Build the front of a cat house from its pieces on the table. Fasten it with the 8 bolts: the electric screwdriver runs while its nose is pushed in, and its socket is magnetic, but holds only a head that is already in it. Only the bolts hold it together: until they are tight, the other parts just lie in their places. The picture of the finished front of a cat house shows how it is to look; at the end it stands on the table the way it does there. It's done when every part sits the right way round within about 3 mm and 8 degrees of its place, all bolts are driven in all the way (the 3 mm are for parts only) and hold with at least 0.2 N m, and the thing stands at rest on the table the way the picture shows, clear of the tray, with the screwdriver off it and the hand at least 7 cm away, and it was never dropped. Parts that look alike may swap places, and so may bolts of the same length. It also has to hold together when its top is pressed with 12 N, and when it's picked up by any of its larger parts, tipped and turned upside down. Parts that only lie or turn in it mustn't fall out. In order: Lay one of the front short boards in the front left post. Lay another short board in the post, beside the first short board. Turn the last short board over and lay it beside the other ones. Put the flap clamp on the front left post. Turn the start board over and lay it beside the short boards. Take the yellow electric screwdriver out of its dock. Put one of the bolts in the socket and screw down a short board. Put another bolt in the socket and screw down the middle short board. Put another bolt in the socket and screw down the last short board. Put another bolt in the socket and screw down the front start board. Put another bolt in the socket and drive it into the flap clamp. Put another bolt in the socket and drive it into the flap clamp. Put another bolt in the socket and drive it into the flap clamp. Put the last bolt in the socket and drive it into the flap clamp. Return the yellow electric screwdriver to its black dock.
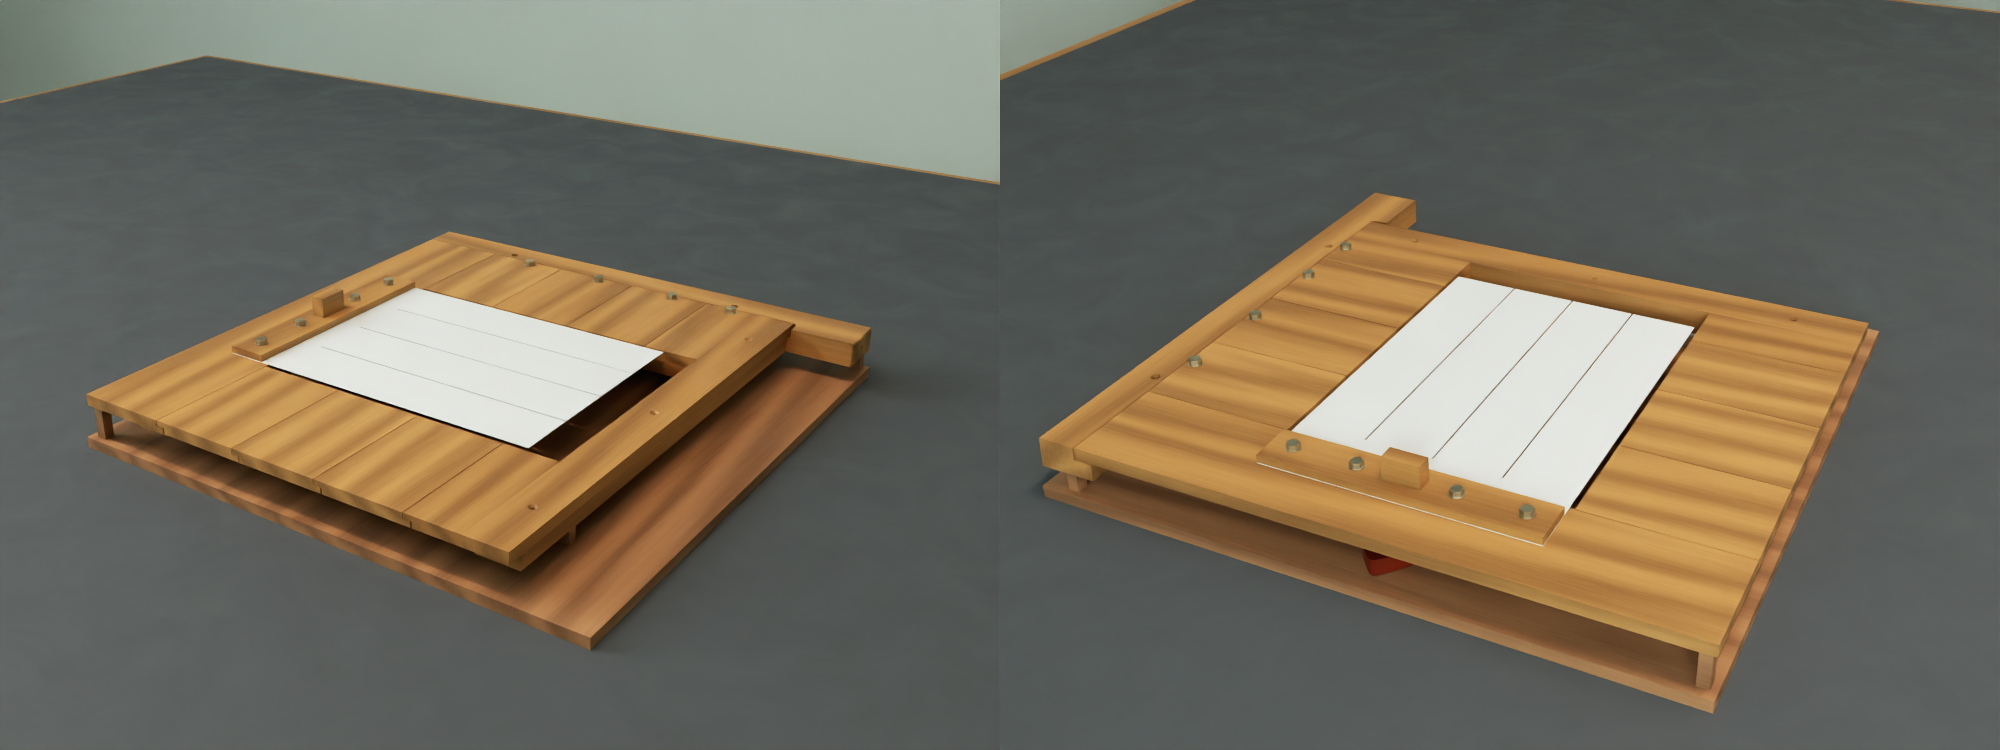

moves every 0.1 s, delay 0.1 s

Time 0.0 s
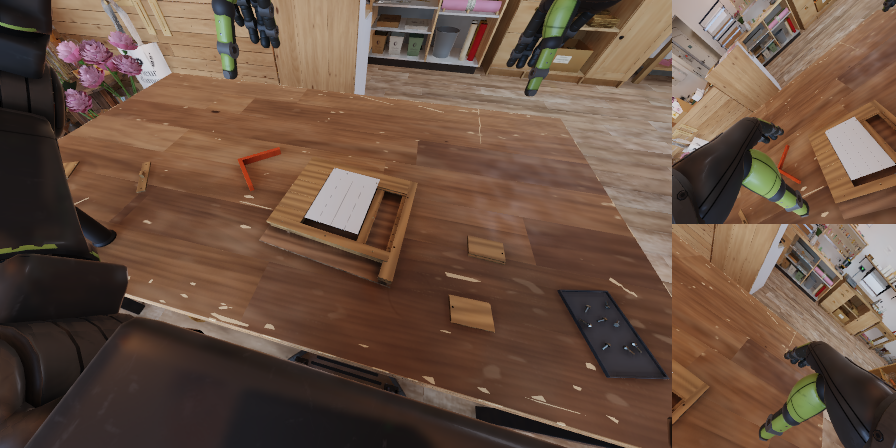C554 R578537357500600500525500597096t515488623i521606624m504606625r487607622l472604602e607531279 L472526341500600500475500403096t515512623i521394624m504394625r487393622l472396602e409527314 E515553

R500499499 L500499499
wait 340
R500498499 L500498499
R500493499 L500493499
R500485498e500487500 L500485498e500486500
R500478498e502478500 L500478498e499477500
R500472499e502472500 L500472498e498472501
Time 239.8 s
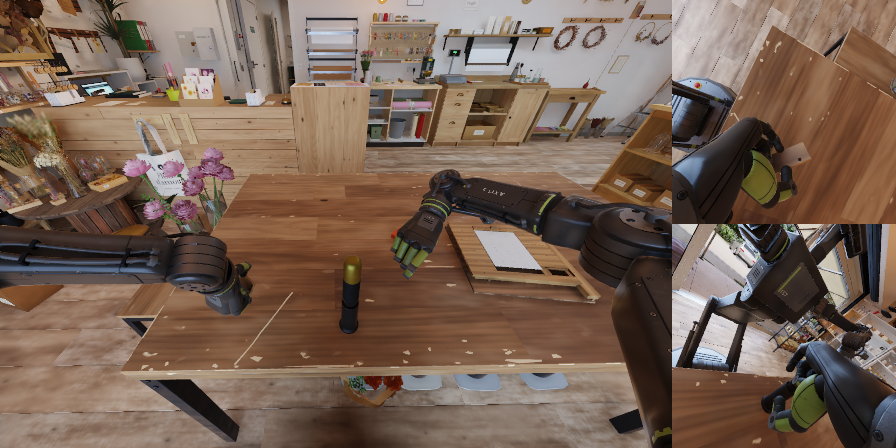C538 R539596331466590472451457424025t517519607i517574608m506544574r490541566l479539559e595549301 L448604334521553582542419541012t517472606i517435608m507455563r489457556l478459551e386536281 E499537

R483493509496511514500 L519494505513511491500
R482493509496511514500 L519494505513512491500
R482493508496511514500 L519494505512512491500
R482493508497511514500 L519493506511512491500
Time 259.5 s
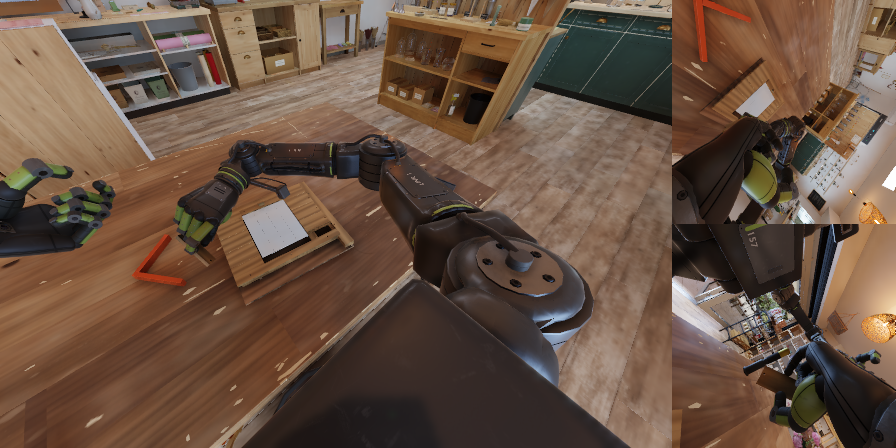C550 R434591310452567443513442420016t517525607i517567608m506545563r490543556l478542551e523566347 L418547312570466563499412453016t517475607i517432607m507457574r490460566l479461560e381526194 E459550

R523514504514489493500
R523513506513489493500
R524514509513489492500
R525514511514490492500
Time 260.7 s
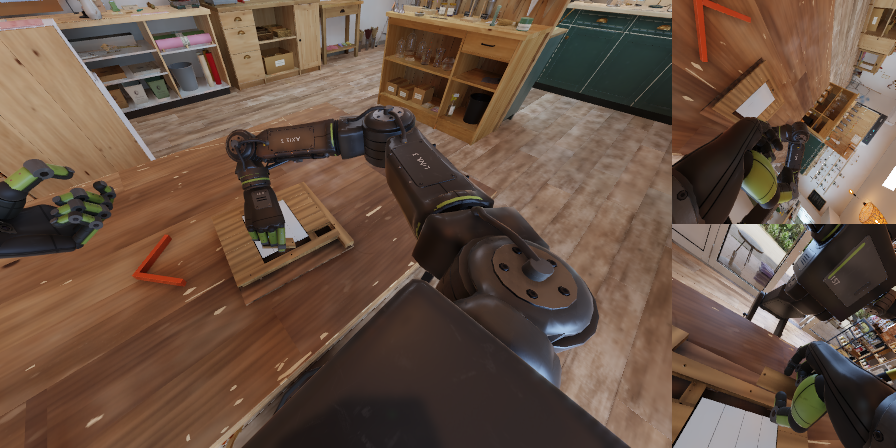C550 R468611329502599484540484410016t517525607i517567608m506545563r490543556l478542551e525554348 L418548312570466563499412453016t517475607i517432607m507457574r490460566l479461560e381527195 E459550

R529508524513492488500
R527504526513492489500e499485500
R528510526512493489500e498487499 Le501503501
R525510524511494490500
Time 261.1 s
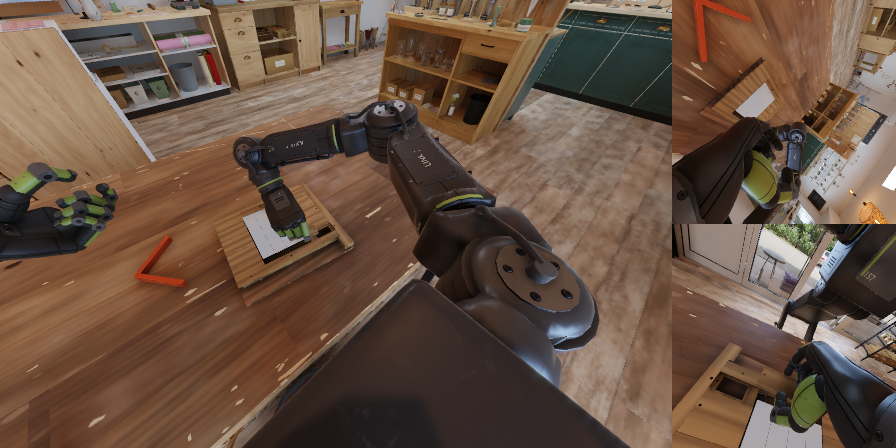C550 R481616341519598504549494413016t517526607i517567608m506545563r490543556l478542551e526551349 L418549312570466563499411453016t517475607i517432607m507457574r490460566l479461560e381528195 E459550

R521514518509496491500
R513513512507497495500
R507515506504498497500
R503511502
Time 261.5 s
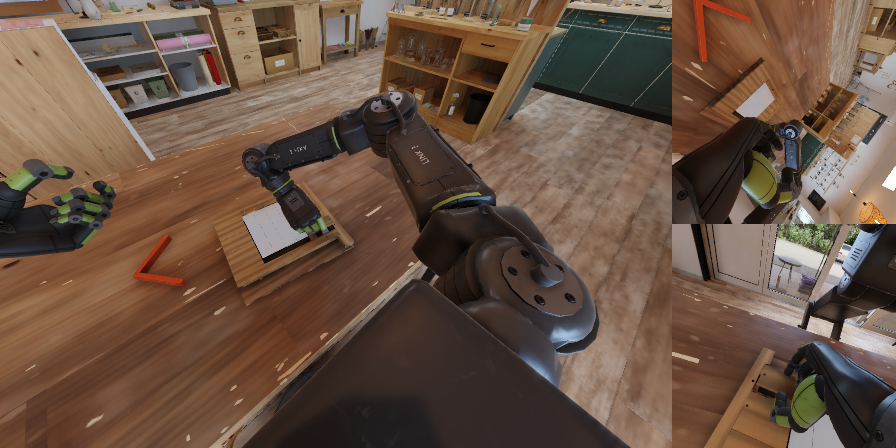C550 R490620350530594519554499416016t517526607i517567608m506545563r490543556l478542551e525548348 L418547312570466563499412453016t517475607i517432607m507457574r490460566l479461560e381527194 E459550

R501506500
hold
R500499499
hold
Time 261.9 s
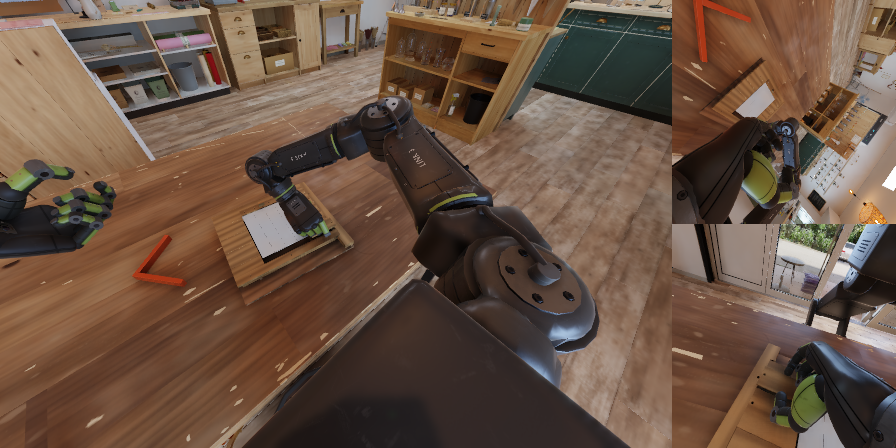C550 R490623351531593520555500416016t517526607i517567608m506545563r490543556l478542551e524550348 L418547312570466563499412453016t517475607i517432607m507457574r490460566l479461560e381527194 E459550

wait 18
R500500499t500505498
R500503499500500501500
R500506499499500502500
R501506499
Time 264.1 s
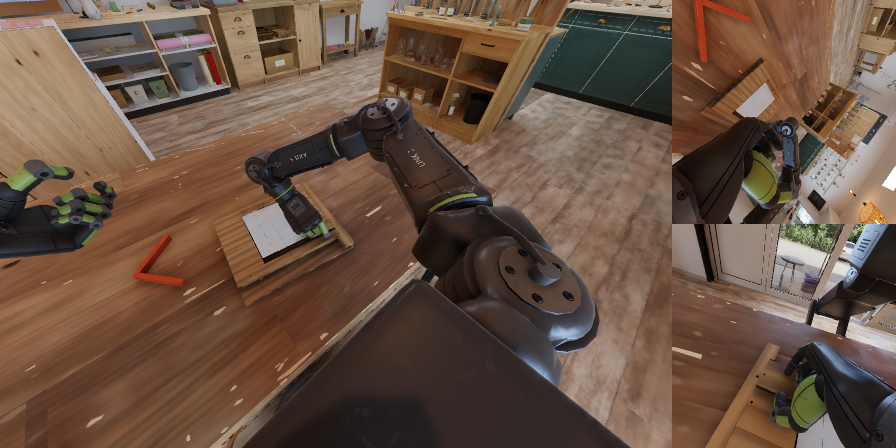C550 R490624351531593520555500416016t517525607i517567608m506545563r490543556l478542551e524550348 L418547312570466563499412453016t517475607i517432607m507457574r490460566l479461560e381527194 E459550

R501504499
R501502499
R501501500
R502500500
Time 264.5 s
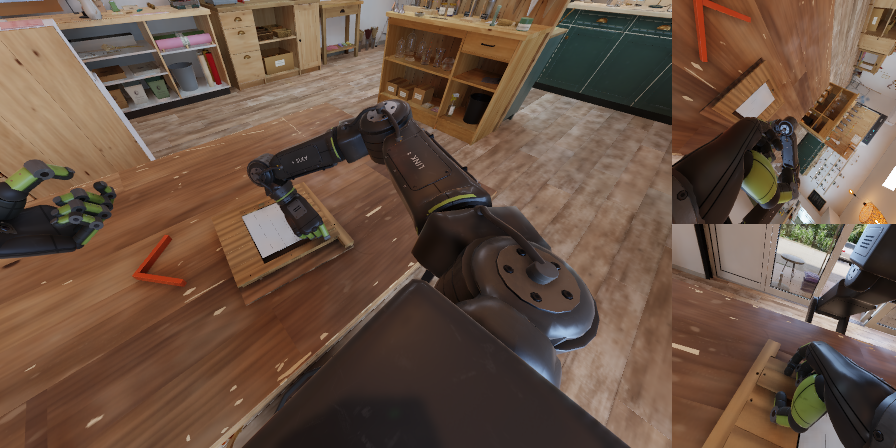C550 R490626351530594519555500416016t517525607i517567608m506545563r490543556l478542551e524551348 L418547312570466563499412453016t517475607i517432607m507457574r490460566l479461560e381527194 E459550

Rt500503498i501495498
Rt500501500i500499500
Rt500495501i499508502m500499504r500499503l500499503
Rt500495501i499508501m500498507r500499502l501497503
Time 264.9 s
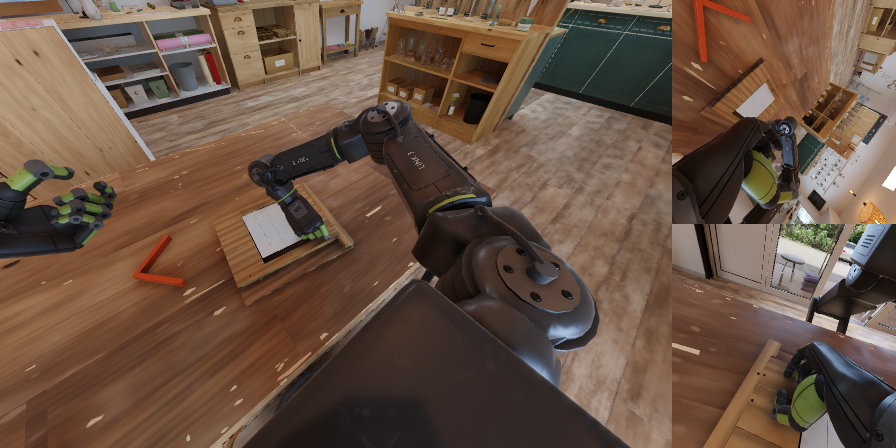C550 R490626351529594519555500416011t517528606i518562607m506545563r490543556l478542551e525551348 L418547312570466563499412453016t517475607i517432607m507457574r490460566l479461560e381527194 E459550

Rt500497500m500498508r500497507l500499504
Rm500500506r500498507l500499505
Rm500501504l500499505
R501500499501500501500m500501503r500500503
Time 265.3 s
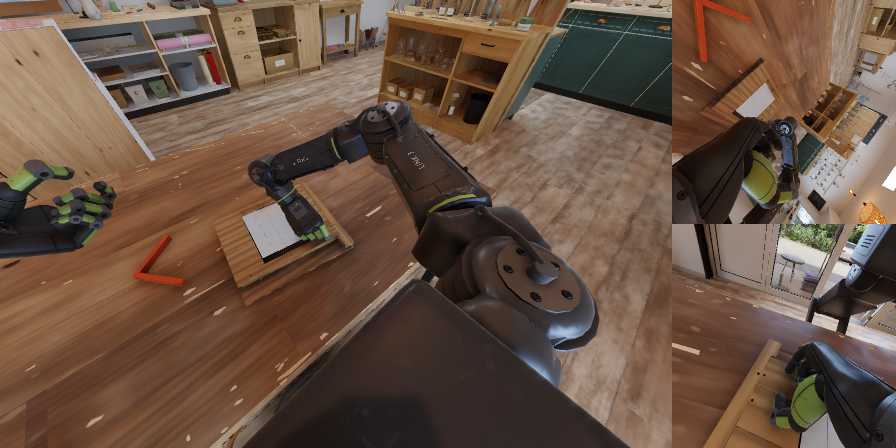C550 R490626351529594519555500416018t517524607i517570608m506543571r490540563l478540556e525551348 L418547312570466563499412453016t517475607i517432607m507457574r490460566l479461560e381527194 E459550

R502500498502500502500
R502499498
R502499497
R502499497
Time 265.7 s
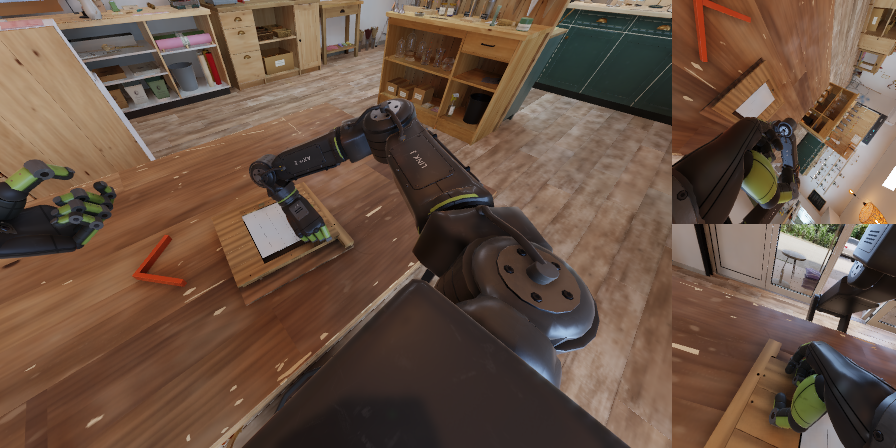C550 R491626350528594521555502416019t517524607i517570608m506544574r490540565l479539559e526551349 L418547312570466563499412453016t517475607i517432607m507457574r490460566l479461560e381527194 E459550

hold
R501499498
R501499498
hold
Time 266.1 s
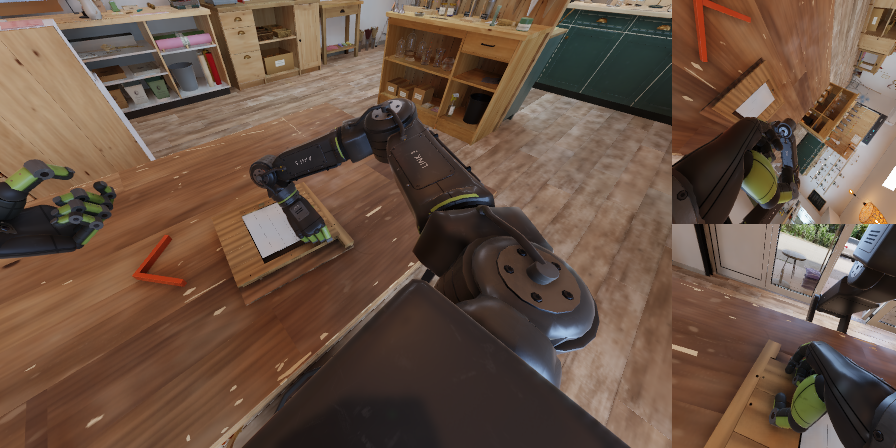C550 R491626350528594521555502416019t517524607i517570608m506544574r490540566l479539559e526551349 L418547312570466563499412453016t517475607i517432607m507457574r490460566l479461560e381527194 E459550

R501499499
hold
hold
Re509526500
R501498499
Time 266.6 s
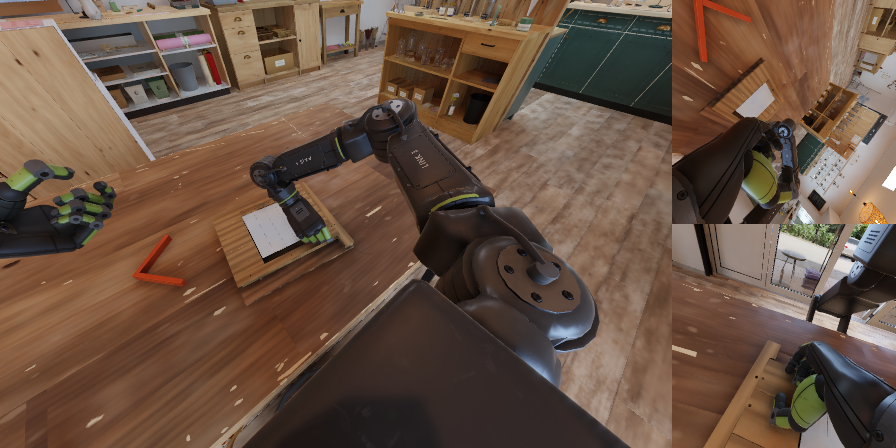C550 R491626349528594521555502417019t517524607i517570608m506544574r490540566l479539559e527551349 L418547312570466563499412453016t517475607i517432607m507457574r490460566l479461560e381527194 E459550

R503496500
R500488500e498488501
R501480499e498480501
R501477499e499479500
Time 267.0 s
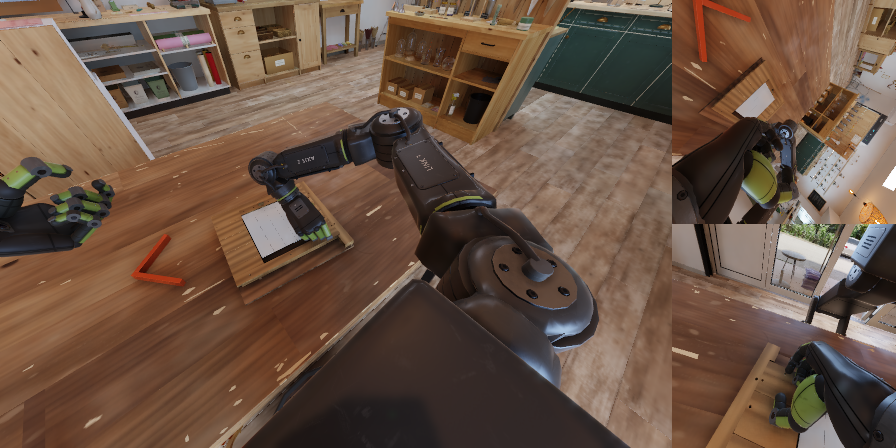C550 R491622349528594521555502416019t517523607i517570608m506544574r490540566l479539559e529554349 L418546312570466563499411453016t517475607i517432607m507457574r490460566l479461560e381525194 E459550

R500480500
R501489500e498490499
hold
R501497499
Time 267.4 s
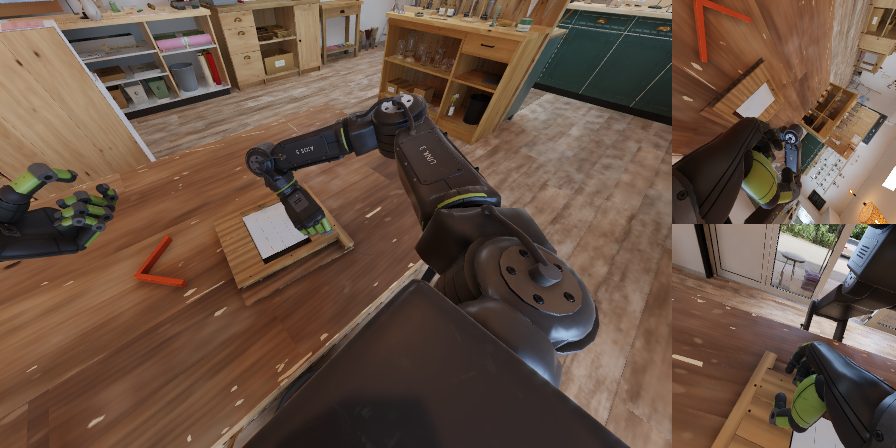C550 R492617349528594521555502416019t517523607i517570608m506544574r490540566l479539559e530548349 L418548312570466563499412453016t517475607i517432607m507457574r490460566l479461560e381526194 E459550

hold
hold
hold
hold
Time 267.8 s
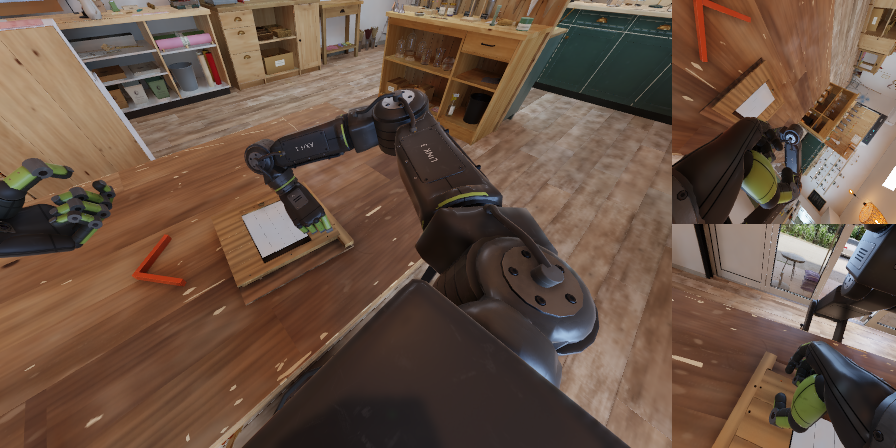C550 R491616349528594521555502416019t517523607i517570608m506544574r490540566l479539559e529547349 L418547312570466563499412453016t517475607i517432607m507457574r490460566l479461560e381526194 E459550

hold
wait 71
B496505500
B489516500
B481528500
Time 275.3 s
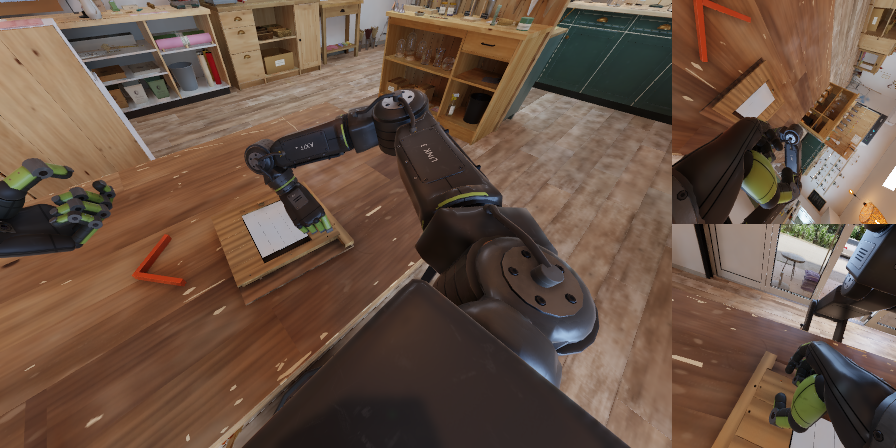C550 R491616349528594520555502416019t517523607i517570608m506544574r490540566l479539559e529547348 L418547312570466563499411454016t517475607i517432607m507457574r490460566l479461560e381526193 E459550

B473538500
B468545500
B465549499
B465550499
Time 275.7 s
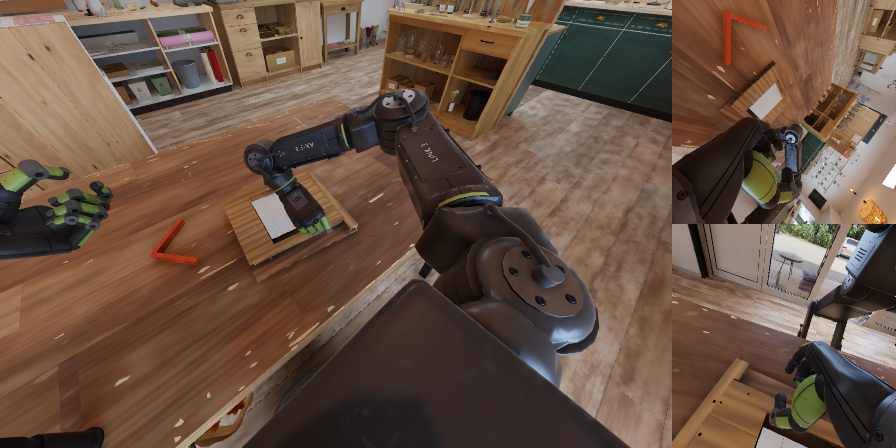C550 R491616349528594521555502416019t517523607i517570608m506544574r490540566l479539559e529547348 L418547311570466563499412453016t517475607i517432607m507457574r490460566l479461560e381526193 E459550

B467547500
B472540500
B478532500
B485522500
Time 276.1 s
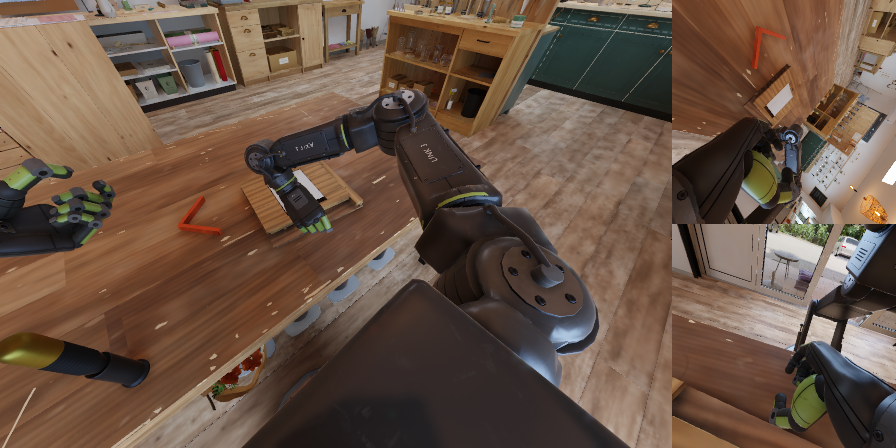C550 R491616350528594521555502416019t517523607i517570608m506544574r490540566l479539559e530547350 L418547312570466563499412453016t517475607i517432607m507457574r490460566l479461560e381526196 E459550

hold
hold
hold
hold
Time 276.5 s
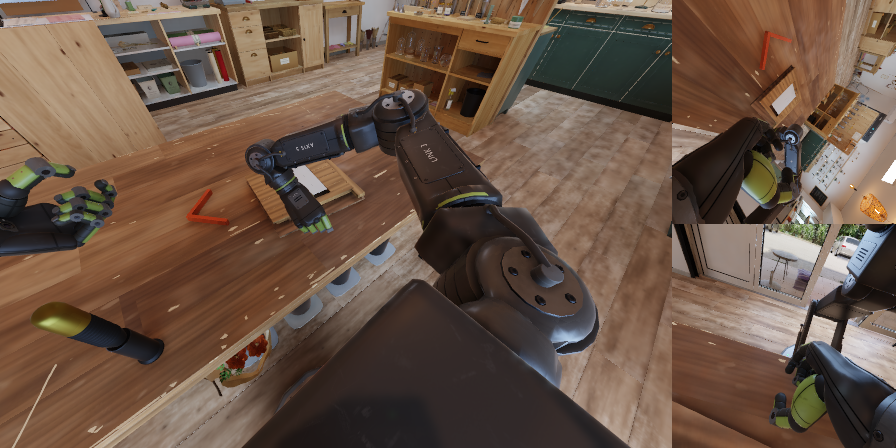C550 R492616350528594521555502416019t517523607i517570608m506544574r490540566l479539559e530547350 L418547313570466563499412453016t517475607i517432607m507457574r490460566l479461560e381526196 E459550

hold
hold
hold
hold
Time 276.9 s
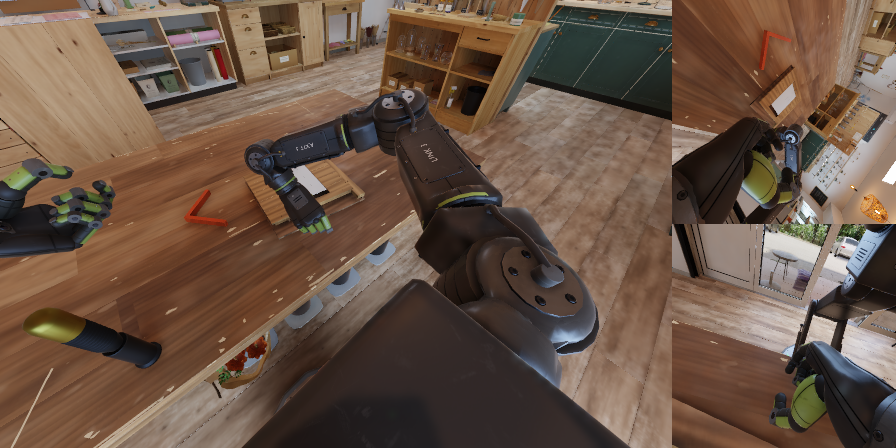C550 R491616349528594521555502416019t517523607i517570608m506544574r490540566l479539559e530547349 L418547312570466563499412453016t517475607i517432607m507457574r490460566l479461560e381526194 E459550

hold
hold
hold
E501499
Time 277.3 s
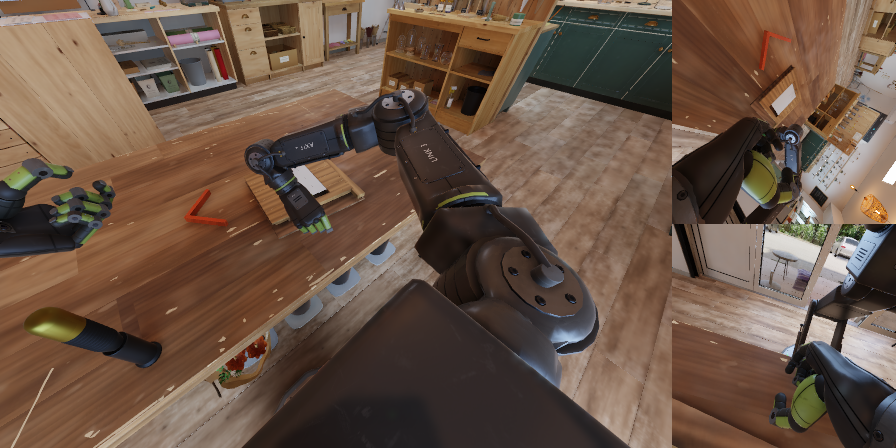C550 R491616349528594521555502416019t517523607i517570608m506544574r490540566l479539559e529547349 L418547312570466563499412453016t517475607i517432607m507457574r490460566l479461560e381526194 E459550

E513499
E538497
E570496
E602493
E628492
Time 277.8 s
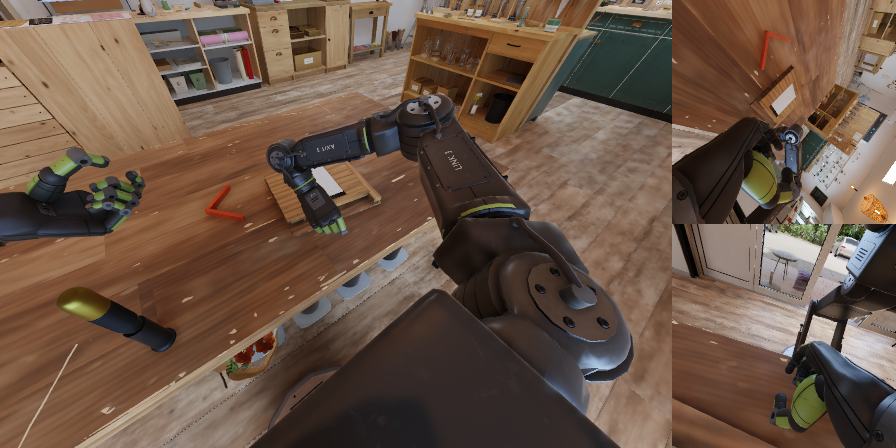C550 R507616349530594517544502410019t517523607i517570608m506544574r490540566l479539559e544547344 L429547322578466553493412454016t517475607i517432607m507457574r490460566l479461560e377527210 E466549

E645491
E651490
E647490
E631491
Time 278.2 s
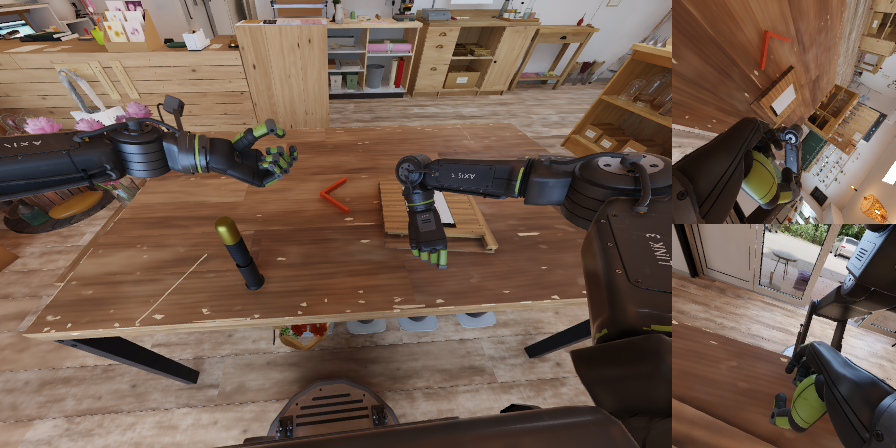C548 R571617326535594497487502401019t517523607i517570608m506544574r490540566l479539559e600548301 L491548345594466502469412465016t517475607i517432607m507457574r490460566l479461560e386527280 E499547

E606493
E573496
hold
hold
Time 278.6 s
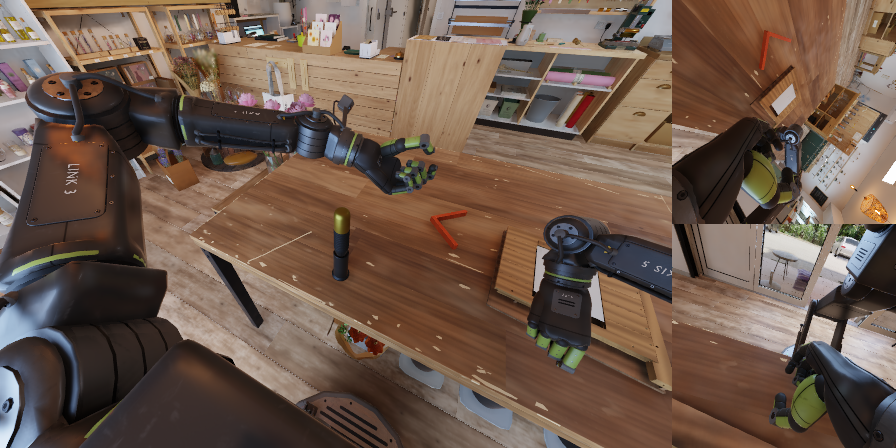C546 R608618280529594481441502419019t517523607i517570608m506544574r490540566l479539559e621549244 L547548335583466456456412485016t517475607i517432607m507457574r490460566l479461560e424528328 E528545

hold
hold
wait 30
Lt500501501i500499503m500500501
Lt501507510i499490512m499499514r500501506l500500502
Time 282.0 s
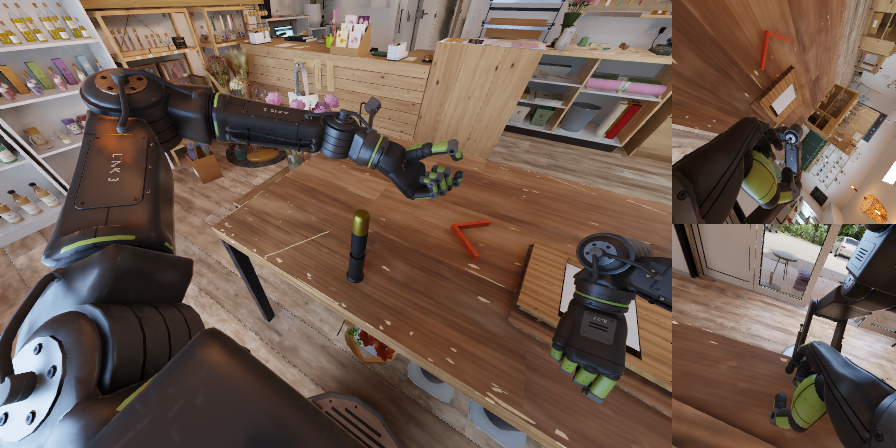C546 R611618273528594479436502423019t517523607i517570608m506544574r490540566l479539559e622549237 L554548332581466451455412487016t517475607i517432608m507457574r490460566l479461560e430528333 E531545

Lt502520517i500476517m498485536r499497528l501502517
Lt499530515i503470513m498455547r498469551l498487540
Lt499529506i505476504m499447534r498441547l494453545
Lt497518500m500458514r499443525l492439525
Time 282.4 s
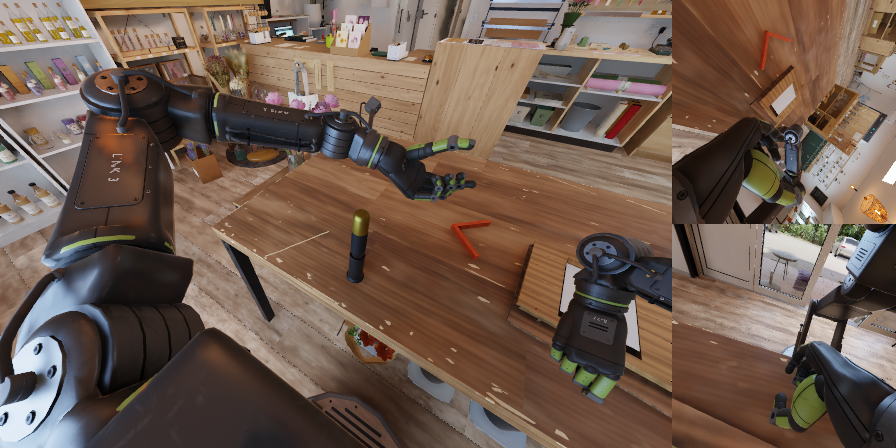C546 R611618273528594479436502423019t517523607i517570608m506544574r490540566l479539559e622549237 L554548332581466451455412487070t518500625i518401626m504429620r489446610l479458591e430528333 E531545

Li502496498m500476501r499463503l495452503
Lm500488499r500484498l499476493
Lt499501500l500490496
Lm500498500
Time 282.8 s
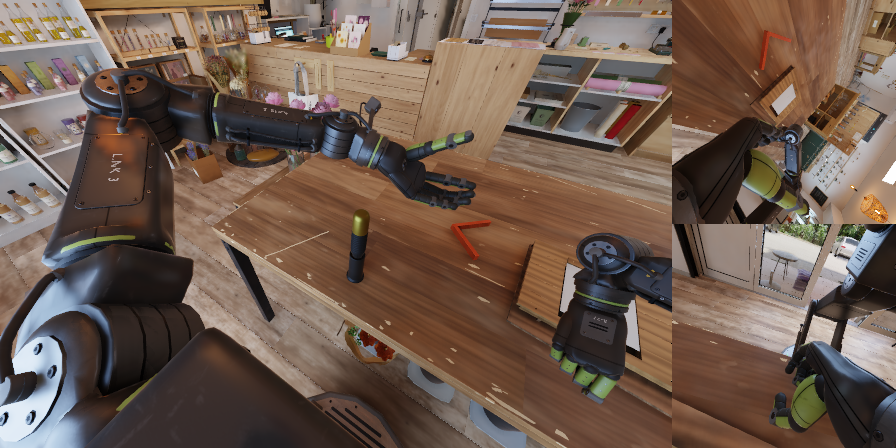C546 R611618273528594479436502423019t517523607i517570608m506544574r490540566l479539559e622549237 L554548332581466451455412487096t516512623i521398625m504395625r488395622l472398604e430528333 E531545

Ll500498499
hold
hold
hold
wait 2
